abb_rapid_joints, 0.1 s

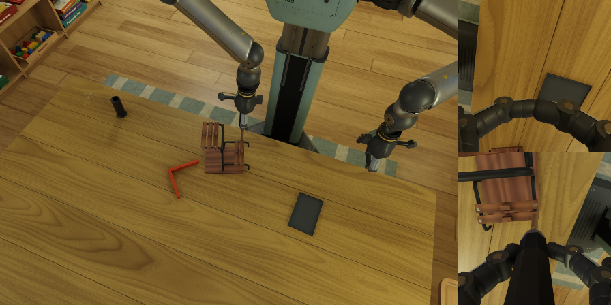R joints 104 18 -127 120 -57 -4 -14, 404 -99 206, 2 -4 -100, -94 -35 0, 21, tips 0 -21 144, 23 78 145, 0 17 145, -23 77 145. L joints 91 64 -99 113 -82 -3 -31, 455 344 261, -1 0 -100, 98 19 -1, 0, tips 0 7 128, 23 -88 141, 0 -4 130, -23 -80 144. Torso joints 860. Base. Camera 1106 123 1143, -50 -20 -85, -37 93 0
T_ROB_R: MoveAbsJ [104.1,18.0,-127.0,119.6,-57.4,-4.4,-14.0], vmax, fine, tool0;
T_ROB_R: g_MoveTo 21.0;
T_ROB_R: Set_thumb [0.0,-21.4,144.3];
T_ROB_R: Set_index [23.0,78.1,145.3];
T_ROB_R: Set_middle [0.0,17.3,144.8];
T_ROB_R: Set_ring [-23.0,77.2,145.1];
T_ROB_L: MoveAbsJ [90.8,64.3,-98.8,113.1,-82.3,-2.7,-30.6], vmax, fine, tool0;
T_ROB_L: g_MoveTo 0.0;
T_ROB_L: Set_thumb [0.0,7.0,127.5];
T_ROB_L: Set_index [23.0,-88.1,140.6];
T_ROB_L: Set_middle [0.0,-4.4,129.7];
T_ROB_L: Set_ring [-23.0,-79.7,143.8];
Set_torso [860.0];
Set_base [0.0,0.0,0.0];

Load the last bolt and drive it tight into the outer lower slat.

T_ROB_R: MoveAbsJ [104.0,18.0,-127.0,119.6,-57.4,-4.6,-14.0], vmax, fine, tool0;
T_ROB_R: g_MoveTo 6.4;
T_ROB_R: Set_thumb [0.0,-1.2,136.1];
T_ROB_R: Set_index [23.0,77.7,145.4];
T_ROB_R: Set_middle [0.0,-11.7,129.0];
T_ROB_L: Set_thumb [0.0,5.0,126.6];
T_ROB_L: Set_index [23.0,-90.9,138.4];
T_ROB_L: Set_middle [0.0,-0.6,127.1];
T_ROB_L: Set_ring [-23.0,-80.7,143.7];
Set_base [0.1,-0.1,0.0];
